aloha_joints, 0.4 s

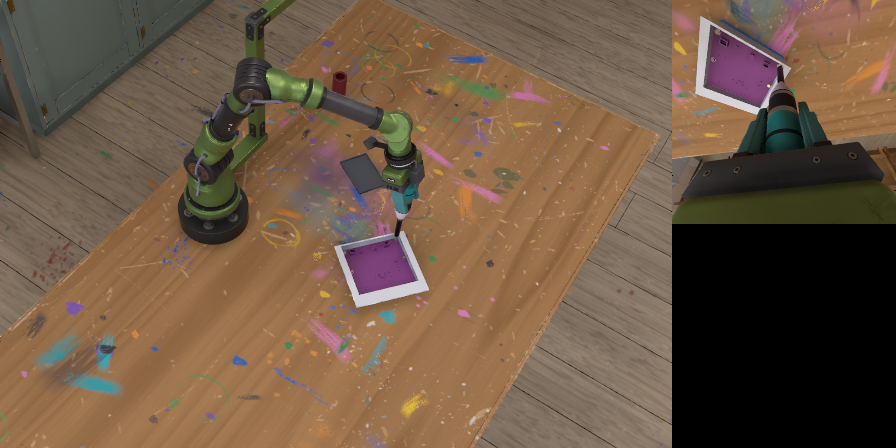R joints -7 17 25 99 -34 62 20, 413 190 189, 25 1 -97, -4 100 0, 40. Camera 841 -889 1657, -29 51 -81, 83 56 6
[-0.118, 0.300, 0.437, 1.733, -0.585, 1.085, 0.347, 0.43]

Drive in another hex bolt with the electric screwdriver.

[-0.116, 0.300, 0.436, 1.739, -0.583, 1.078, 0.349, 0.33]
